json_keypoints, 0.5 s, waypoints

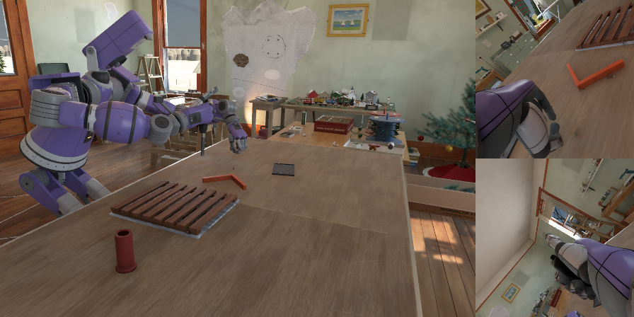R 595 -153 1090, -8 98 18, 99 6 11, 0, tips 66 95 79, 21 34 77, 5 29 64, -11 28 61. L 650 136 829, 2 -3 -100, -67 74 -3, 0, tips 18 -36 107, 18 -58 108, 7 -43 74, -10 -40 66. Base. Camera 903 -1244 1237, -17 94 -29, 98 18 2
{"right": {"points": [604.8, -270.8, 1068.8, 585.1, -153.7, 1088.8, 604.9, -152.4, 1090.9], "thumb": [66.2, 95.2, 79.4], "index": [20.9, 34.2, 77.0], "middle": [5.3, 29.2, 63.9], "ring": [-11.4, 28.3, 60.7]}, "left": {"points": [647.8, 138.7, 949.1, 643.7, 143.0, 828.9, 657.1, 128.2, 829.5], "thumb": [17.6, -36.1, 106.5], "index": [18.5, -57.8, 107.7], "middle": [6.7, -43.2, 73.7], "ring": [-10.1, -40.4, 66.1]}, "base": [0.0, 0.0, 0.000]}

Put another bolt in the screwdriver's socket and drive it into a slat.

{"right": {"points": [604.7, -270.9, 1069.4, 584.9, -153.7, 1088.9, 604.8, -152.4, 1091.0], "thumb": [63.7, 96.0, 79.3], "index": [21.1, 34.3, 73.2], "middle": [5.5, 31.0, 60.9], "ring": [-11.5, 29.4, 59.1]}, "left": {"points": [641.9, 140.1, 939.5, 636.0, 141.2, 819.2, 655.9, 136.0, 819.9], "thumb": [17.6, -35.7, 106.5], "index": [18.4, -58.3, 107.4], "middle": [6.6, -43.3, 73.1], "ring": [-10.1, -40.4, 66.2]}, "base": [0.1, 0.2, 0.000]}
